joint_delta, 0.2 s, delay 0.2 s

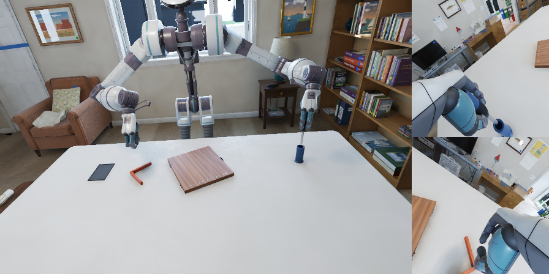R joints 25 52 -33 125 27 -76 48, 558 -252 175, 0 0 -100, 100 0 0, 0, tips 24 43 133, 27 73 135, 9 54 93. L joints -8 59 23 103 73 -64 -17, 522 606 222, 2 -2 -100, -97 26 -2, 21, tips 21 -37 153, 34 -79 154, 8 -77 154. Torso joints 563. Base. Camera 1546 199 760, -87 -7 -49, -4 100 -9

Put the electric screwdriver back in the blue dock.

Rt500501500i500500500m500499500 L503481474477489527476485t502469489i497519493m500514495
